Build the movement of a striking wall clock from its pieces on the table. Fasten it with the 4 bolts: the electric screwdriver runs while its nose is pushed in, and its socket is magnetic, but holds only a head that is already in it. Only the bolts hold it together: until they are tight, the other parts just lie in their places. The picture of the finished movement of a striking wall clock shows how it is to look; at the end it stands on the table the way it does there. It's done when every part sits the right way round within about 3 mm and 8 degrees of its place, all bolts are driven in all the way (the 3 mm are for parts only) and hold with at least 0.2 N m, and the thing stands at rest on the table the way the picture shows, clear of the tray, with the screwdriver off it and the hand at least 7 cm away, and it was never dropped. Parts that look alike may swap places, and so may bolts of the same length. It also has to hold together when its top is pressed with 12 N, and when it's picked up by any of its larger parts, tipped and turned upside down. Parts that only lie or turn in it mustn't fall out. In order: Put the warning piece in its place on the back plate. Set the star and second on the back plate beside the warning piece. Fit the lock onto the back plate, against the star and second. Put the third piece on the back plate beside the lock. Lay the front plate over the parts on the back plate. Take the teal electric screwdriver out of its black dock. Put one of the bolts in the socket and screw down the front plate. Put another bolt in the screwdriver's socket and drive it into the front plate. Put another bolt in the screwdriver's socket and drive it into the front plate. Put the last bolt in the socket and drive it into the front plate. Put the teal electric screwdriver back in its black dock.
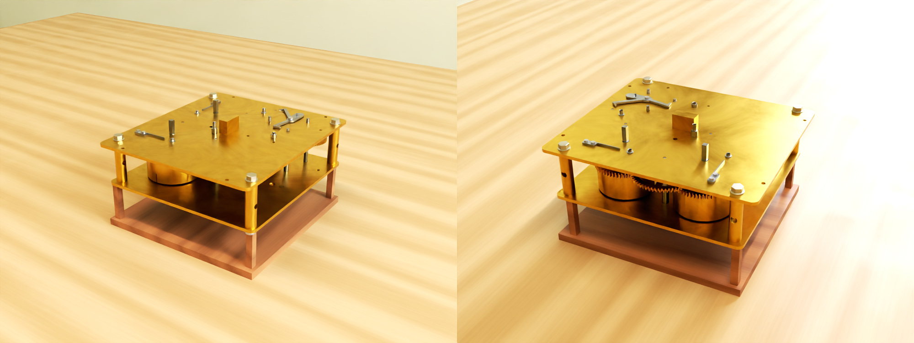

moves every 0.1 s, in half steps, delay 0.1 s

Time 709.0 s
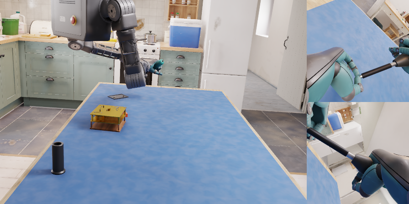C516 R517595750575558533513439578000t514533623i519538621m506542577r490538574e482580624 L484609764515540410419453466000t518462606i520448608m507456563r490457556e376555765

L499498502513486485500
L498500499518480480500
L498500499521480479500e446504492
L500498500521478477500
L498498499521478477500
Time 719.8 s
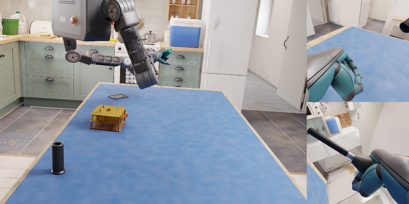C516 R528576741575554538505438578000t514533623i519538621m506542577r490538574e496576613 L498625763535579450422495437000t518462606i520449608m507456564r490457557e377572745

R515478486 L473536548529496521500
R515476484 L473534548530492519500
R513478483 L474534544525492514500
R515478486 L478534537522492511500
R515478486499502502500e518490489 L484534526517494507500
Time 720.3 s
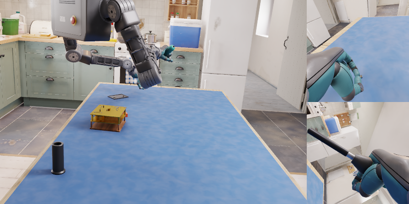C516 R532570737575554537505439579000t514533623i519538621m506542577r490538574e499574610 L491634776523593472427498432000t518462606i520449608m507456564r490457557e377572746

R513478483499504504500 L492532514511496505500i500503499
R513482483499504504500 L496528507
R513484483501504504500i505477484 L499520504
R513490483500506506500 L499514502m500499500
R510494486498506506500 L501510498
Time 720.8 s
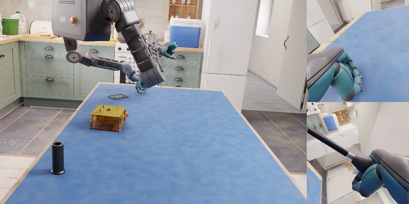C516 R535566732575556535509439578000t514533623i519539621m506542577r490538574e503572607 L489642780520596479428500430000t518462606i519449608m507456564r490457557e378573744

R509496490499504504500i506476482 L500506500
R506498493i506475482 L501506498
R504500495499502502500
Ri505477484
hold
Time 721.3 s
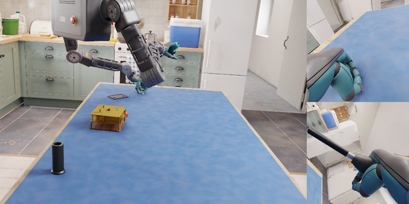C516 R537565730575558533513439578000t514533623i519539621m506542577r490538574e503572606 L489643780520596479428500430000t518462606i519449608m507455564r490457557e379573744

Ri506476483
Ri506475482
Lt500497498i500502499
Ri506476482 Lt500499500i500501500
Ri506476483 Lt500502500i500499500
Lt500504500i499496500
L501502498t500507501i499490500m500500501r500500501
Lt500507502i499490500m500499503r500502504
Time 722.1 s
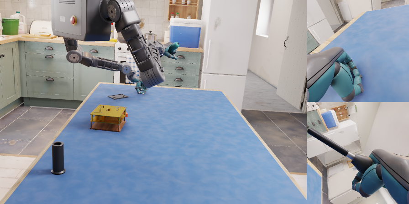C516 R537565730575558533513439578000t514533623i519539621m506542577r490538574e502572606 L489643780520596479428500430000t518464606i519447607m507455564r490457557e379573744

Lt500506501i499491500m500501506r500502506
Lt500505501i500498501m499502508r500502507
Li500501500m499502507
Lr500500503
Lt500498500
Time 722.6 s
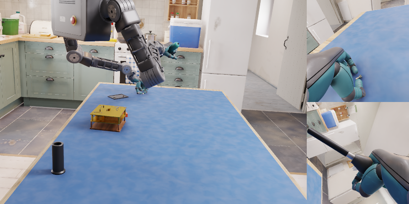C516 R537565730575558533513439578000t514533623i519539621m506542577r490538574e503572606 L489643780520596479428500430008t518471606i518438608m506457572r490460564e379573744

Lt500495498i501505498m500500499r500500499
Lt501489495i502510495m500500497r500500497
Lt501488494i502512494
Lt500501502i499496502m500500502r500500502
L502498501t499506504m500500502
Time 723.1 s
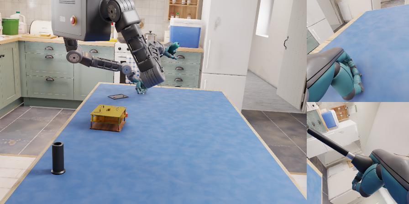C516 R537565730575558533513439578000t514533623i519539621m506542577r490538574e503572606 L489643780520596479428500430000t519461602i520448603m506457571r490459563e379573744

L502496501m500500502
L499494502m500499501
L497490503
L494488507
L491484510
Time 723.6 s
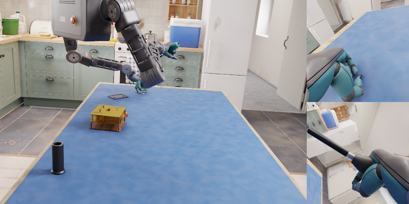C516 R537565730575558533513439578000t514533623i519539621m506542577r490538574e503572606 L489641780520596479428500430005t518467606i518439608m506456574r490460566e378573744

L488484513
L487486515
L490490512
L493492510
hold
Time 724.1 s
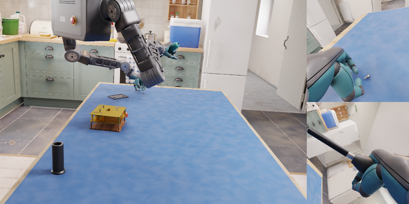C516 R537565730575558533513439578000t514533623i519539621m506542577r490538574e503572606 L486638783520596479428500430005t518467606i518439608m506456574r490460566e375572746

hold
hold
hold
L500500500
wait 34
L500496500
L500488500
L500480500500498500500
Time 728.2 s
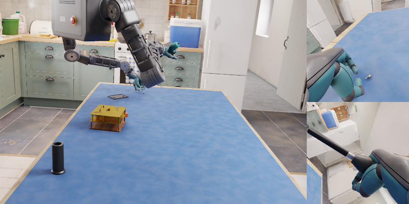C516 R537565730575558533513439578000t514533623i519538621m506542577r490538574e503572606 L485637783520596479428500430005t518467606i518439608m506456574r490460566e375571746

L502476501500496500500
L504480501500494500500
L504494501500494500500
Ri505477484 L502508499500494500500
L501520498500496500500
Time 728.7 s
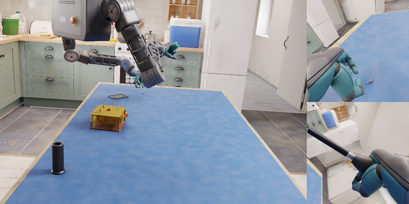C516 R537565730575558533513439578000t514533623i519538621m506542577r490538574e503572606 L486633784521596480431500427005t518467606i518439608m506456574r490460566e374572746

L500524500
Ri506476482 L501520502500498500500e504500501
Ri506475482 L502512501
L500504500
Ri505477484
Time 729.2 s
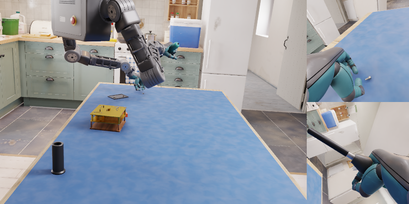C516 R537565730575558533513439578000t514533623i519538621m506542577r490538574e503572606 L486638784522596480433500426005t518467606i518439608m506456574r490460566e375572745

hold
Ri506476483
Ri506475482
hold
Ri506476482
Ri506476483
hold
Ri505477484
Ri506476483
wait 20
L502500499
L507502496
L511504491
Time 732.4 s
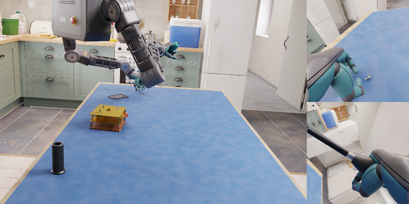C516 R537565730575558533513439578000t514533623i519538621m506542577r490538574e503572606 L486638783521596480433500426005t518467606i518439608m506456574r490460566e375572745

L517508486
L517510484500502500500
L514512488
L509514492
L506514495
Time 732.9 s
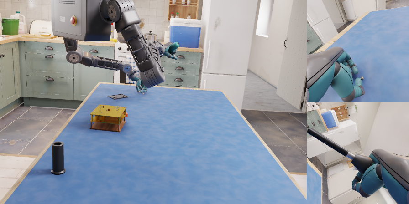C516 R537565730575558533513439578000t514533623i519538621m506542577r490538574e503572606 L490641780521596480432500427005t518467606i518439608m506456574r490460566e379573743

L502510499
L499508502
L499506502
L500504500
L501504498
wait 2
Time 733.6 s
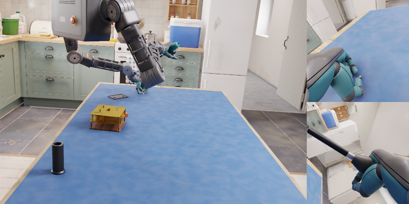C516 R537565730575558533513439578000t514533623i519538621m506542577r490538574e503572606 L490643780521596480432500426005t518467606i518439608m506456574r490460566e380574742

R500498500
hold
Lt500498501i500502501
Lt500495500i501505500
hold
Li501505500
Li500505500
L500504500i500505500
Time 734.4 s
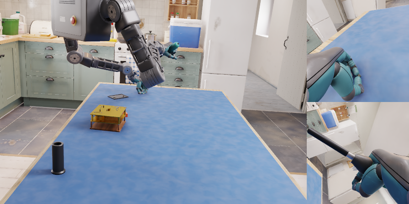C516 R537565730575558533513439578000t514533623i519538621m506542577r490538574e503572606 L490643780521596480432500426000t518463606i519444608m506456574r490460566e380574742

Lt500503500i500501500
Lt500499499i500503499m500500499r500500499
Lt500497498i500504497m500500497r500500497
hold
L498502499i500503499m500500497r500500497
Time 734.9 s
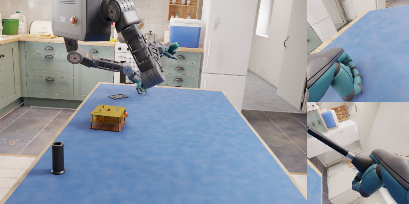C516 R537565730575558533513439578000t514533623i519538621m506542577r490538574e503572606 L490643780521596480432500427000t518462605i519448607m506456572r490459564e380574742

L498500499m500500497r500500497
L498496499m500500497
L498492501t500497499m500500497r500500497
L501484502i501504498m500500497r500499497
L503476503m500500497
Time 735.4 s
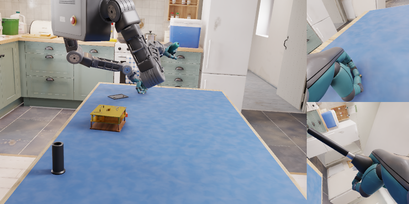C516 R537565730575558533513439578000t514533623i519538621m506542577r490538574e503572606 L489642780521596480432500427000t518462605i519448607m506456568r490459560e379574742

L502474501m500500497r500499498
L500476500t500496499m500499498r500499498
L500482500m500499498
L500488500r500499499
L500494500
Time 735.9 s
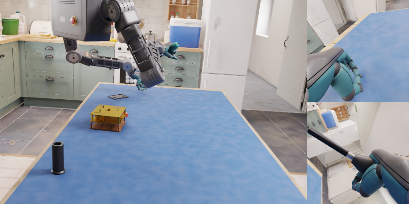C516 R537565730575558533513439578000t514533623i519538621m506542577r490538574e503572606 L490636780521596480432500427000t518462606i520448608m506455564r490458557e378573743

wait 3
Ri505477484
hold
hold
Ri506475482
hold
Lt501496498
hold
Ri506476483
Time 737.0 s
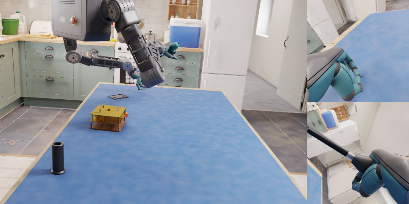C516 R537565730575558533513439578000t514533623i519539621m506542577r490538574e503572606 L490636780521596480432500427000t518462606i520448608m506455563r490457556e378573743

hold
R499498502 L500498500
R496496507 L502488499
R494494515497502503500 L502476499498500499500
R490494526494506505500 L499460498494502498500
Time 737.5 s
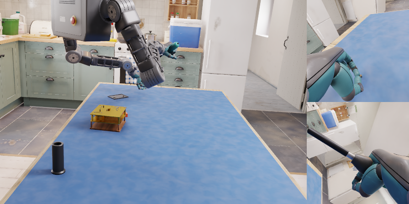C516 R537565731575558533513439578000t514533623i519539621m506542577r490538574e502572607 L490634779521596480432500427000t518462606i520448608m506455563r490457556e377573743

R485498537493508504500 L495446496488504498500
R476504545491508503500 L493440496479504500500
R472514546491508503500 L493438494473506498500
R470526539495506503500e478506546 L493446489469508499500
R471538529 L489454486467508499500
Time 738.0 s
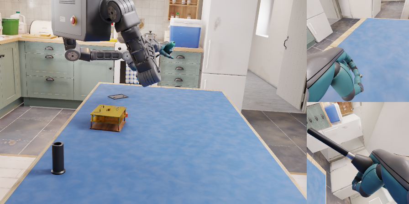C516 R531567741575562523520445581000t514533623i519539621m506542577r490538574e499575621 L489620777522591464429489430000t518462606i520448608m506455563r490457556e374570748

R476548516502498501500 L492462485465508498500
R479556506504494499500 L492468485463508497500
R482558499506492500500 L492476485463508497500
R485556495507492498500 L490482485465508498500
R488548497507492498500 L492488485465510498500
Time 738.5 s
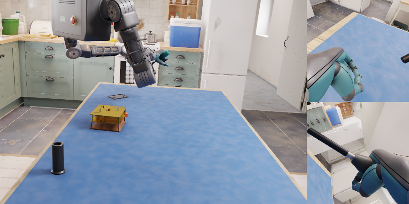C516 R526581744575560528517442580000t514533623i519539621m506542577r490538574e493577621 L486611772520574436424470442000t518462606i520448608m506455563r490457556e374567752

R490540497504494499500e499502483 L491494487465510498500
R489530501502496501500 L492502485467508499500
R487522509 L492506485467508499500
R486516512 L491510487471506498500
R488512513500500500500 L494510492478504498500
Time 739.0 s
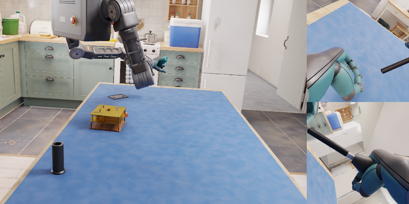C516 R522590745574558533513439578000t514533623i519539621m506542577r490538574e492578618 L483610767515551415420456460000t518462606i520448608m506455563r490457556e378567752

R488510513 L496510493485504500500
R487510515 L499506496492502500500
R487510515
R486512512 L500502500
R486512512
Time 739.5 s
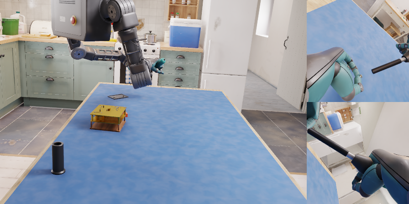C516 R519593748575558533513439578000t514533623i519538621m506542577r490538574e489579622 L483611766514543411419453465000t518462606i520448608m506455563r490457556e381568751

R488508511
R493506508
R496502505
hold
hold
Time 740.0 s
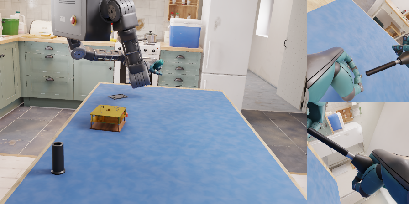C516 R517595750575558533513439578000t514533623i519538621m506542577r490538574e487579624 L482611766514543411419453465000t518462606i520448608m506455563r490457556e381568751

R500500500
hold
L500498500
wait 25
L502498501
Ri505477484 L504496499502502501500
L505494497
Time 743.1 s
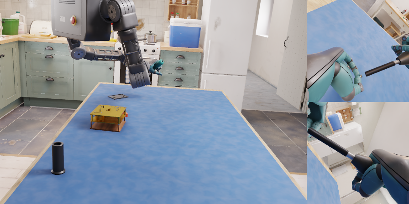C516 R517595750575558533513439578000t514533623i519538621m506542577r490538574e487579624 L483611766514543411419453465000t518462606i520448608m506455563r490457556e381568751

L506492495
Ri506476482 L506494495
Ri506475482 L505496497
hold
Ri505477484 L500498500
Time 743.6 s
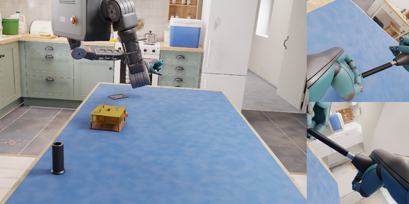C516 R517595750575558533513439578000t514533623i519538621m506542577r490538574e487579624 L484609765513543411418453466000t518462606i520448608m506455563r490457556e382568752

L500498500
Ri506476483
Ri506475482
hold
Ri506476482
Ri506476483
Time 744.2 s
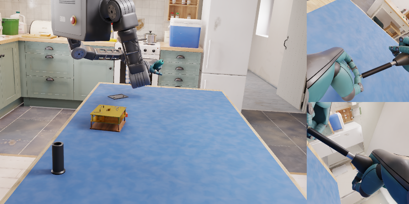C516 R517595750575558533513439578000t514533623i519539621m506542577r490538574e487579624 L484609765513543411418453466000t518462606i520448608m506455563r490457556e382568752

hold
Ri505477484
Ri506476483
L502500499
L502502499
L504502499
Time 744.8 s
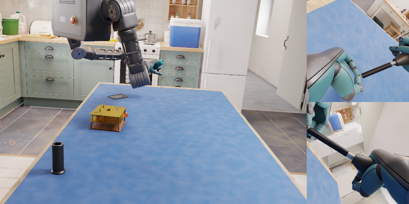C516 R517595750575558533513439578000t514533623i519539621m506542577r490538574e487579624 L484609765513543411418453466000t518462606i520448608m506455563r490457556e382568752

L502500499
hold
L498498499
L496500501
hold
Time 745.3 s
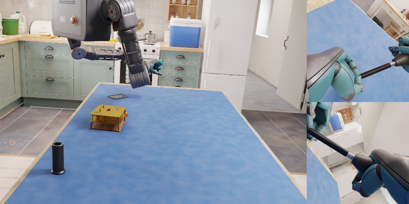C516 R517595750575558533513439578000t514533623i519539621m506542577r490538574e487579624 L484609764513543411418454466000t518462606i520448608m506455563r490457556e382568751

L500502500
L502504501
hold
L502502501
L501500498
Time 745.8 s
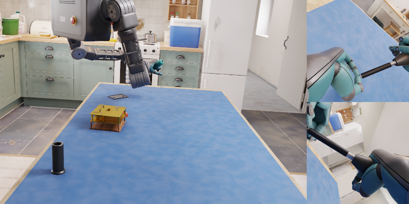C516 R517595750575557533513439578000t514533623i519539621m506542577r490538574e487579624 L484610764513543411418453466000t518462606i520448608m506455563r490457556e382568751

hold
L499498498
hold
L500500500
hold
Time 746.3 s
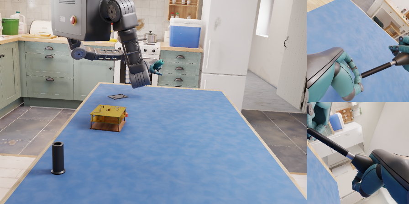C516 R517595750575558533512439578000t514533623i519538621m506542577r490538574e487579624 L484609764513543411418453466000t518462606i520448608m506455563r490457556e382568751

L502500501506496495500
L500500500514488488500
L498500499518482480500
R498498499 L496500499521478479500e443518473
L498498499521478479500
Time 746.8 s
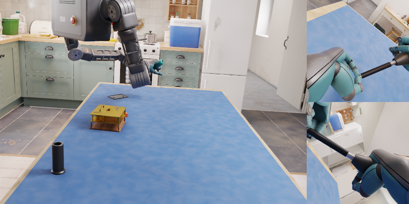C516 R517595750575558533512439578000t514533623i519538621m506542577r490538574e487579624 L484610764523549416418463456000t518462606i520448607m506455563r490457556e376570748

L498498499521478479500
L501500498521478477500
L499498498521478477500
L499498498521478477500
L499500498521480477500i500503498
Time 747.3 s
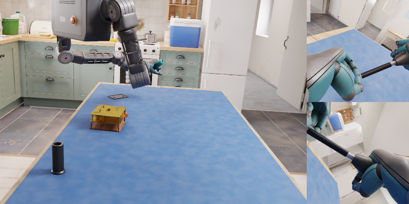C516 R517595750575557533512439578000t514533623i519538621m506542577r490538574e487579624 L485610765548557434424489435000t518462606i520448607m506455563r490457556e363574739

L499502498519480477500
L498500499519478479500
L498500499521478479500
L501500498521478477500
L501500498519480479500
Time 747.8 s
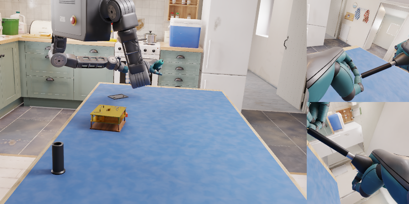C516 R517595750575557533512439578000t514533623i519538621m506542577r490538574e487579624 L485609766570556456439517423000t518462606i519448607m506455563r490457556e357578726

L501500498515484484500
L501498498515486486500e488496498
L502498499514486488500e502504478
L503502497512486487500
L503502497513486485500
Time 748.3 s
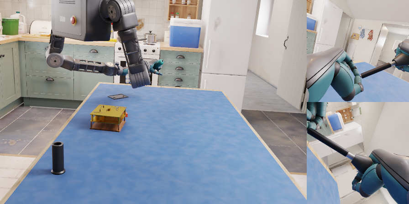C516 R517595750575558533513439578000t514533623i519538621m506542577r490538574e487579624 L485609766584549476455537419000t518462606i519448607m506455563r490457556e355578721

R501500498499500502500 L499504496515486484500e580518365
R498498501 L498502499520484483500e585502381
L498500499520482483500e580494405
L501500498512488489500
hold
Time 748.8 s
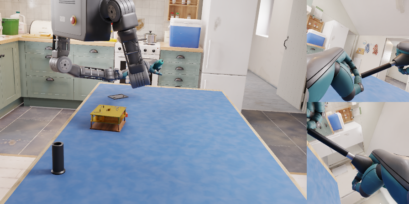C516 R517595750575558533513439578000t514533623i519538621m506542577r490538574e487579624 L486609766592538495473554420000t518462606i519448607m506455563r490457556e374582690

hold
hold
hold
Li500503499
L502500499t500497498m500500501e497500503
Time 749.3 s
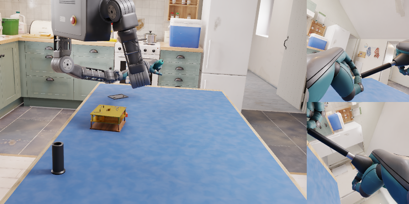C516 R517595750575558533513439578000t514533623i519538621m506542577r490538574e487579624 L486609766593537497475556421000t518462606i519448607m506455563r490457556e376581688

Lr500500501
L502498499
L500500500i500502499m500500501e497500503
L499502502r500501501e494502507
L496504505m500501501e493502510
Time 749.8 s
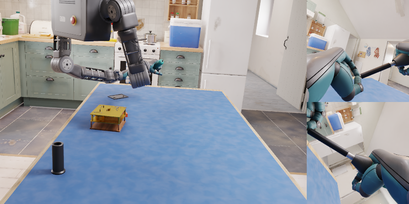C516 R517595750575558533513439578000t514533623i519538621m506542577r490538574e487579624 L486609766593537497475556421000t518462606i519448608m506455564r490457557e375581689

Ri505477484 L496506507e490502512
L496506507m500500501e492502512
L494508507e492502512
Ri506476482 L491508508e490502514
Ri506475482 L491506510t500498500i501503499r500500501
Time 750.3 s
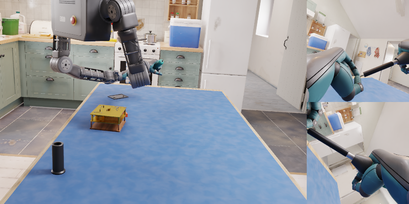C516 R517595750575558533513439578000t514533623i519539621m506542577r490538574e487579624 L484610768593537497475556421000t518461605i519449607m506456565r490458558e372582692

L493506508e493502510
Ri505477484 L500500500
Lt500498499
Ri506476483 Li500503499
Ri506475482
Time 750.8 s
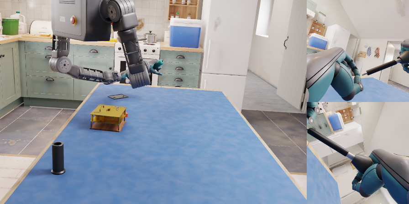C516 R517595750575558533513439578000t514533623i519539621m506542577r490538574e487579624 L483611769593537497475556421000t518461606i520449607m506456566r490458559e371582693

hold
Ri506476482 Lt500497499
Ri506476483
hold
Ri505477484
Ri506476483
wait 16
